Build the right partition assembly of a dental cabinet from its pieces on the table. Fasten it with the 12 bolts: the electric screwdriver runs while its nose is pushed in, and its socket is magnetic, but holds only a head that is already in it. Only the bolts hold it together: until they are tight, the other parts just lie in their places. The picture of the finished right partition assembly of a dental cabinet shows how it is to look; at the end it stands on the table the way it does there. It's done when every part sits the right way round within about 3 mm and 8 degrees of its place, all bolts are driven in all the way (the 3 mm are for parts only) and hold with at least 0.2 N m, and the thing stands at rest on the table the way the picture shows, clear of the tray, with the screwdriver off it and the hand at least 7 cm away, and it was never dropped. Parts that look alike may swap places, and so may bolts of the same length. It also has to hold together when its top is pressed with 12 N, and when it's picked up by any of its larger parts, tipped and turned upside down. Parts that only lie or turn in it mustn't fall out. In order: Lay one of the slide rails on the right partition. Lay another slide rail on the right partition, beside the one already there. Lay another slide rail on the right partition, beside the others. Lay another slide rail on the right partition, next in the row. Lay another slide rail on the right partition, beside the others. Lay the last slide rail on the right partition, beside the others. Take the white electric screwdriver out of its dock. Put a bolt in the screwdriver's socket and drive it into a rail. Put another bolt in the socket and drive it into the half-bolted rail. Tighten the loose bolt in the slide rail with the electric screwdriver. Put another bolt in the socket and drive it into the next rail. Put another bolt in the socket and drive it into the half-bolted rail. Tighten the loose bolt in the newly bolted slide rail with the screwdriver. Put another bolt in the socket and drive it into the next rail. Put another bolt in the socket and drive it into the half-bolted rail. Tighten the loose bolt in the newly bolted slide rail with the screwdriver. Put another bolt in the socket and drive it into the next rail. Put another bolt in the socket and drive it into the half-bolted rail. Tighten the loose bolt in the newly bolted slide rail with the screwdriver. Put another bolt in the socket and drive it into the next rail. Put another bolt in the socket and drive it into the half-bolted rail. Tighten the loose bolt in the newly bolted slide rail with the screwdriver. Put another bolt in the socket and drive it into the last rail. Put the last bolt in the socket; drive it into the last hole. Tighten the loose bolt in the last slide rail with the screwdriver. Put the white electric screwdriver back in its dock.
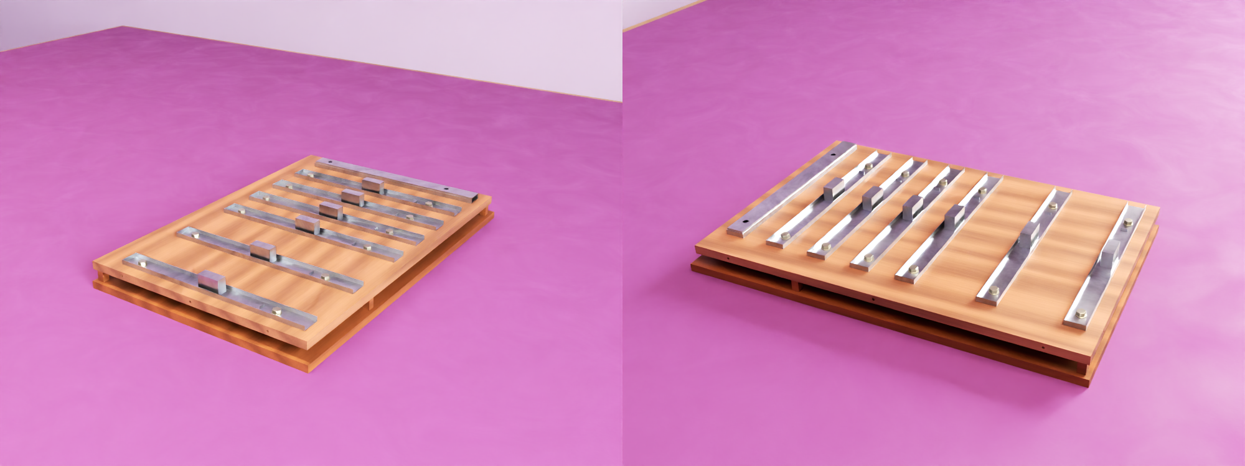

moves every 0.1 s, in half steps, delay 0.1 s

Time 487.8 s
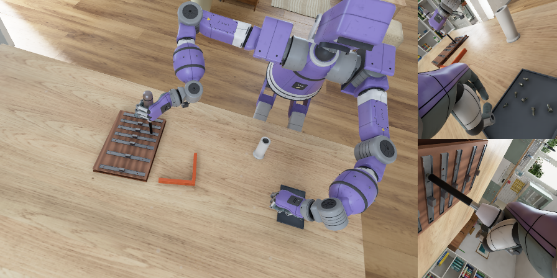C554 R460689414404511524477510403000t536563602i520536570m505535569r491532564e505646492 L595722339496600504576506435001t517465607i518441608m506457574r490460566e664671371

hold
R500504500
R500498500
hold
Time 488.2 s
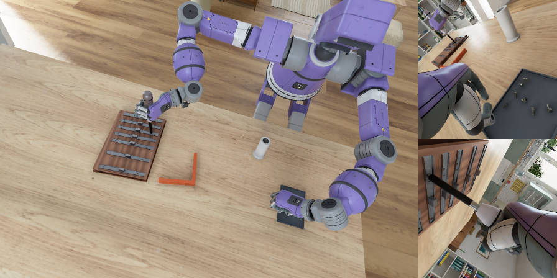C554 R460689414404512524477510403000t536563602i520536570m505535569r491532564e505645492 L595722339496600503576506435001t517465607i518441608m506457574r490460566e664671371

hold
Rm501508490
Rr499509489
R500500500
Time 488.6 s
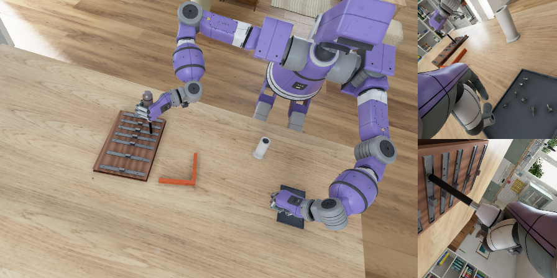C554 R460689414404511524477510403000t536563602i520536570m506535569r491532564e505645492 L595722339496600504576506435001t517465607i518441608m506457574r490460566e664671371

hold
Ri501510487m500508490
R502500501500500500500
R501504503
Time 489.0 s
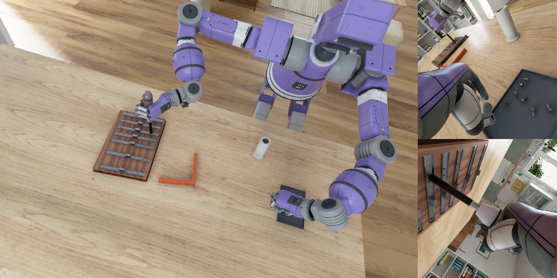C554 R460689414404511524477510403000t536563602i520536570m506535569r491532564e505645492 L595722339496600504576506435001t517465607i518441608m506457574r490460566e664671371

R499506502
R499508502
R499508502m500508490
R497510501
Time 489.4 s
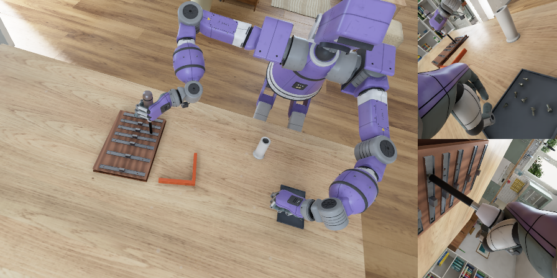C554 R460689414404512524477509403000t536563602i520536570m506535569r491532564e505645492 L595722339496600503576506435001t517465607i518441608m506457574r490460566e664671371

Rr500510489
hold
R500508500
hold
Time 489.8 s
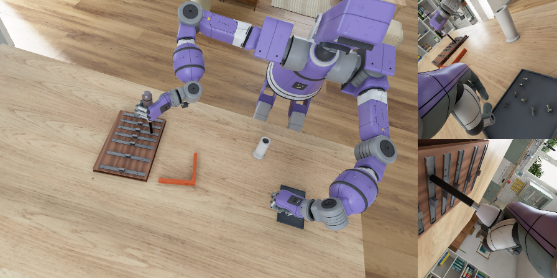C554 R459690414404512524477509403000t536563602i520536570m506535569r491532564e505646492 L595722339496600503576506435001t517465607i518441608m506457574r490460566e664671371

hold
R500506500
hold
hold
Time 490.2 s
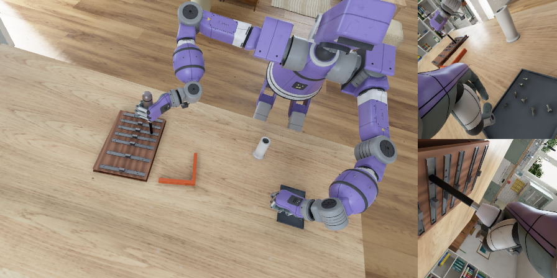C554 R460690414404512524477510403000t536563602i520536570m506535569r491532564e505646492 L595722339496600503576506435001t517465607i518441608m506457574r490460566e664671371

R499506502
hold
hold
R500508500
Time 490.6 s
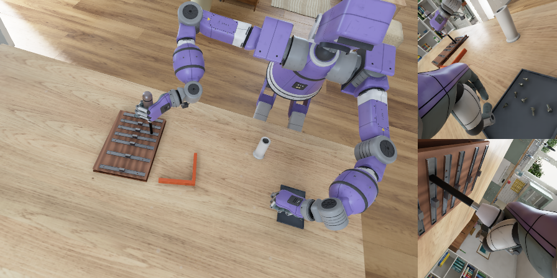C554 R460690414404512524477509403000t536563602i520536570m506535569r491532564e505646492 L595722339496600503576506435001t517465607i518441608m506457574r490460566e664671371

hold
hold
Ri502509487r499509489
hold
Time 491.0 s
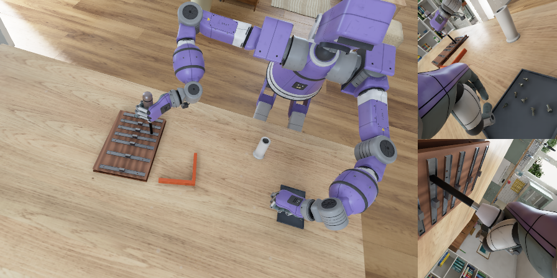C554 R460690414404512524477510403000t536563602i520536570m506535569r491532564e505646492 L595722339496600503576506435001t517465607i518441608m506457574r490460566e664671371

hold
hold
hold
hold
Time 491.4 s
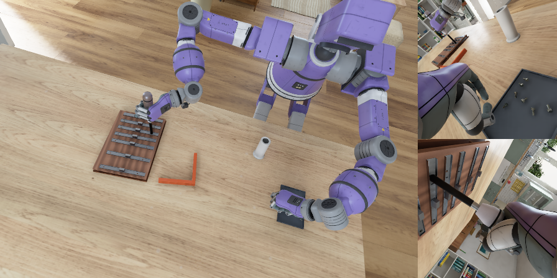C554 R460690414404512524477510403000t536563602i520536569m506535569r491532564e505646492 L595722339496600503576506435001t517465607i518441608m506457574r490460566e664671371

hold
R497506501
R497508501m499508490
hold
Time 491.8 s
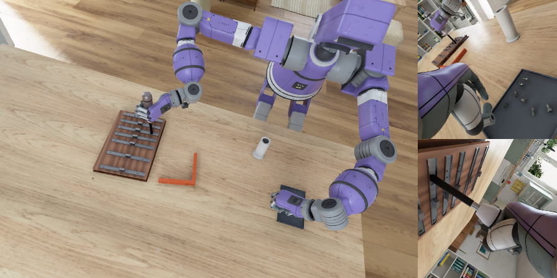C554 R459691414404512523478509403000t536564602i520537570m505536569r491532564e505646492 L595722339496600503576506435001t517465607i518441608m506457574r490460566e664671371

hold
hold
Rm500507489
Rr499510490
hold
Rm501507489
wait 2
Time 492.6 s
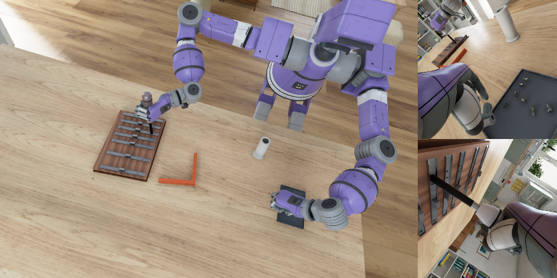C554 R459691414404512524477509403000t536564602i520536570m506536569r491532564e505646492 L595722339496600503576506435001t517465607i518441608m506457574r490460566e664671371

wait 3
R500504500501496503500r499510491
R501502496501492503500
R499502496502492501500
R499502496502494501500
R499502497
